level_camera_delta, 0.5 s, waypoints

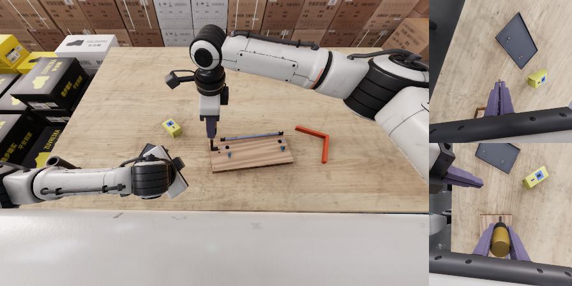R -11 438 319, 0 100 0, 1 0 100, 34. L -127 532 229, -3 88 47, -55 -41 73, 2. Base. Camera 600, 0 86 52, 100 0 0

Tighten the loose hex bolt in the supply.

R500500500500500500490 L576499493512576530501 B500500500
